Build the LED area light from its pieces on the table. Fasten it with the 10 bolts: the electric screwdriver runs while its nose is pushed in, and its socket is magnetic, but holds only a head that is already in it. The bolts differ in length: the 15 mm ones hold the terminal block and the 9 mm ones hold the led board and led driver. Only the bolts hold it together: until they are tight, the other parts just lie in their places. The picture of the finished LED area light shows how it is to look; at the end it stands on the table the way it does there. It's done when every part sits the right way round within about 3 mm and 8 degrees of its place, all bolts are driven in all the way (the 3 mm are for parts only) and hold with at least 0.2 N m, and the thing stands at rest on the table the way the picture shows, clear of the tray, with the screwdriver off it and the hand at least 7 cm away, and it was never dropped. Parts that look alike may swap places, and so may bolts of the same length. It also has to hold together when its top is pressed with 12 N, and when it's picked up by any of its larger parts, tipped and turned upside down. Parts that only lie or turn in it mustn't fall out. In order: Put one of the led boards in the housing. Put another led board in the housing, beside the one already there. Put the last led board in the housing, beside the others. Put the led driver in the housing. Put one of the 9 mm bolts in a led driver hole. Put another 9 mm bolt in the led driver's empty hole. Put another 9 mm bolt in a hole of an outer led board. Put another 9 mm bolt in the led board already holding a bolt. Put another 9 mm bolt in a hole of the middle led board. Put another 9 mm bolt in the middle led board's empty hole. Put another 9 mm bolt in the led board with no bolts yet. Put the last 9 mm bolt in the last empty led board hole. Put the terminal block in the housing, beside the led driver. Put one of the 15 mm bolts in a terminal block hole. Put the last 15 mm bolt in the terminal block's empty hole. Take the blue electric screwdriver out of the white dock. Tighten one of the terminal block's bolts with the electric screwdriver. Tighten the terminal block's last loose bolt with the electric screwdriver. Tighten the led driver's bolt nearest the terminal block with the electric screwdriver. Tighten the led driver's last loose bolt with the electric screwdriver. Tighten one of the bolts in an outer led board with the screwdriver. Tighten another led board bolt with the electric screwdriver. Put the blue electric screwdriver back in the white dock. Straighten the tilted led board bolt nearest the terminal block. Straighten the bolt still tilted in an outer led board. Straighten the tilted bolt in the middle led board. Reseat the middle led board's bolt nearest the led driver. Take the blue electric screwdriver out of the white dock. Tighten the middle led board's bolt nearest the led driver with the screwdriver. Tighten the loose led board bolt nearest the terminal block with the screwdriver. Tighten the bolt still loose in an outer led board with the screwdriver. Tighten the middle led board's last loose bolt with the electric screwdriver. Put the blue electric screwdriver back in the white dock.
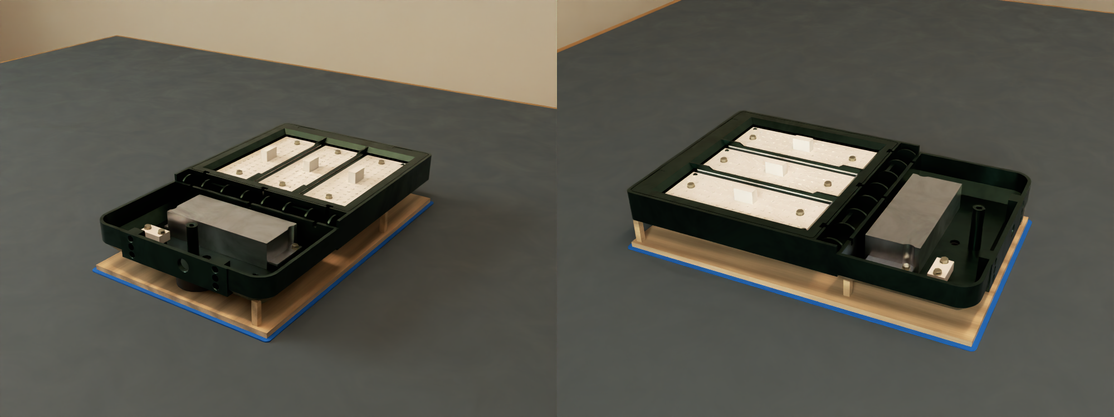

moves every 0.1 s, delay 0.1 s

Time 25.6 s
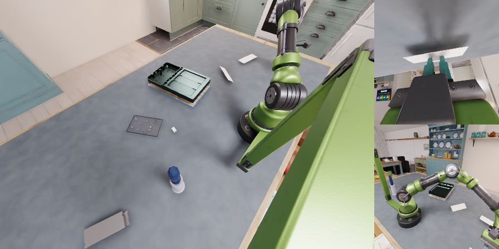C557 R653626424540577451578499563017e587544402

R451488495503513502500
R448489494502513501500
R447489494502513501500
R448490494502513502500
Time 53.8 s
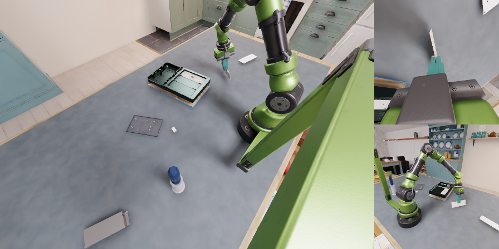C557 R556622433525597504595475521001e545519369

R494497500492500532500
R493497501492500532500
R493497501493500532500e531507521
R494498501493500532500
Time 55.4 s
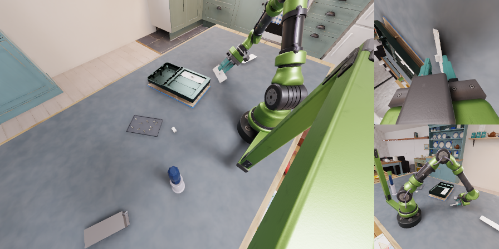C557 R550627434437577486575564516030e576526389

R504507501500500499500
R504508501501500497500
R504508501502500493500
R505507501502500488500
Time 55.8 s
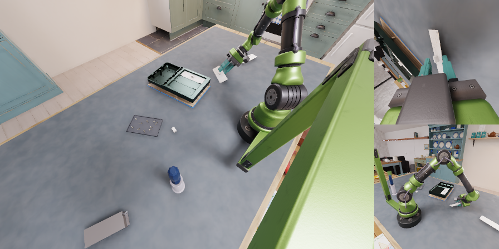C557 R551629434439578487576563517030e576527390

R507504501503500485500
R508502502503500487500
R508501502502500492500
R505500501501500496500
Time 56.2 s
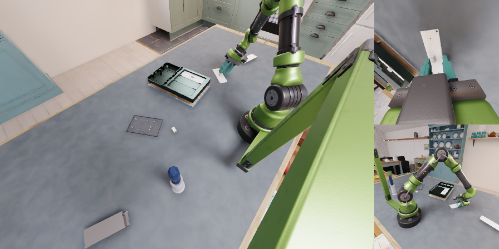C557 R554631435454588490586547519030e570524387

hold
hold
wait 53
R500499500500500499503
R498498499501500495500
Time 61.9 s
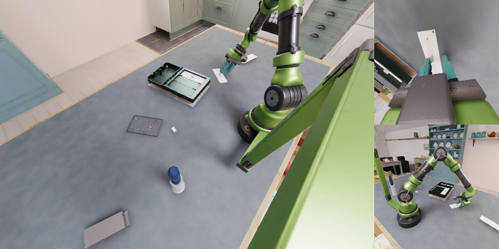C557 R555631435457590490588544519030e569524387

R495496499503500489495
R492493498504500482500
R491491498505500477490
R490495499506500477500
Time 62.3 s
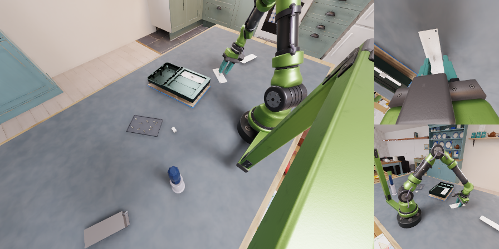C557 R553629434472596493594529520033e562521382

R491501499506500480500
R495507499503500488500
R499512499
R502513500500501499500
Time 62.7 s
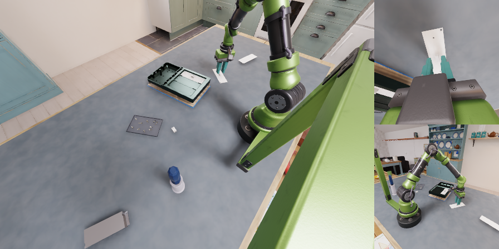C557 R550629434499600500598501521023e550521375

R501511500500500500477
R500506501500500500500
hold
R500501500
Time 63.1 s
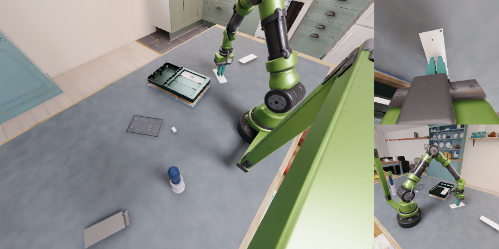C557 R550633434500600500598500521007e549523377

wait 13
R500499500
R499491500
R496481498500499500500
R489473494500495500500
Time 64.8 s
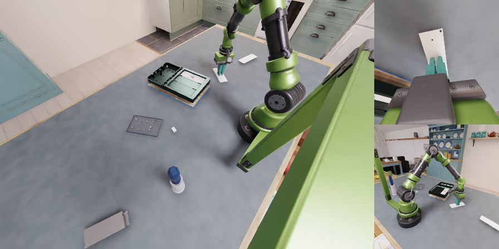C557 R549630434500600500598500521007e549521375

R481468489500492500500
R475465484500489500500
R471464481499487500500
R468466480499486500500
